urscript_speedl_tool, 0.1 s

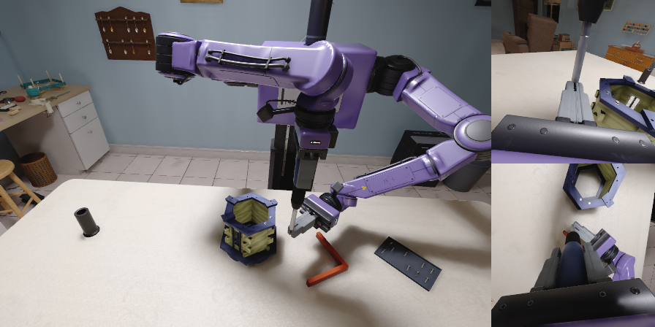R 123 296 395, 0 100 0, 7 0 100, 35. L 129 475 403, -80 6 -60, -60 0 80, 2. Base. Camera 620, 1 56 83, 100 -1 0

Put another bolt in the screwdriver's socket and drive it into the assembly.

speedl(in_tool([0.000, 0.000, 0.000, 0.00, 0.00, 0.00]), a=5) # right
rq_move(188) # right
speedl(in_tool([0.000, 0.000, 0.000, 0.00, 0.00, 0.00]), a=5) # left
rq_move(246) # left
set_base([0.000, 0.000, 0.00])
